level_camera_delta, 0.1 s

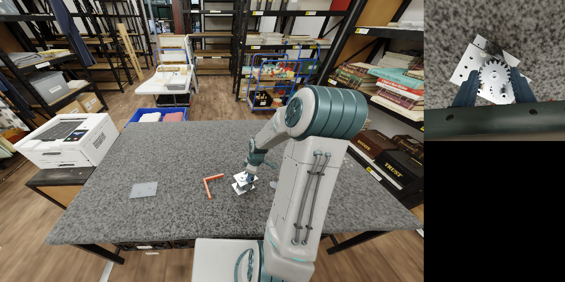R 203 636 442, 0 100 -1, -47 -1 -88, 43. Base. Camera 764, 0 66 75, 100 0 0

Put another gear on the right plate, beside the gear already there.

R500501500500500500490
